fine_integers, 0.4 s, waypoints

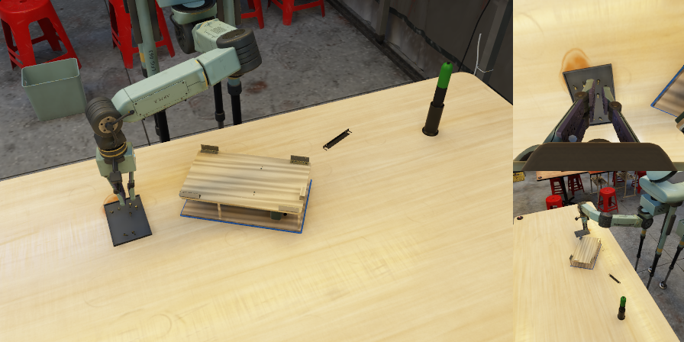R 662 -318 813, 0 0 -100, 13 99 0, 11. Base. Camera 1618 -281 1713, -70 23 -68, 34 94 -3
66232,-31783,81279,2109,31326,31,1144,0,0,0

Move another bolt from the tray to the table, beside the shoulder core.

69173,-32290,77943,2107,31327,32,1144,1,1,0
